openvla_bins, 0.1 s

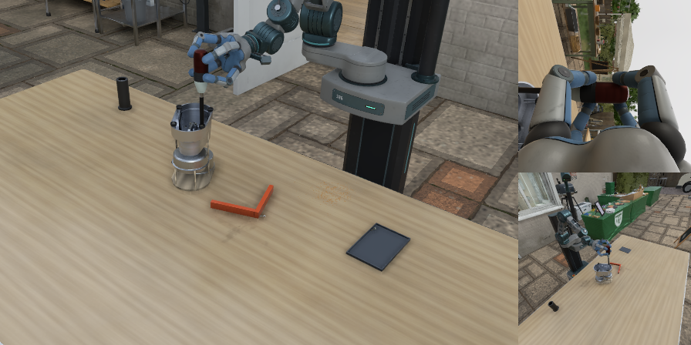R -142 -262 1383, -63 41 -66, -53 -85 -3, 47, tips 0 -32 156, 31 0 156, 0 34 155, -33 0 156. Base. Camera 888, 3 -84 -54

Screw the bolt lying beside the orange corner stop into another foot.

128 129 129 128 128 128 51 128 128 128 129 128 128 128 128 128 128 128 128 128 128 128
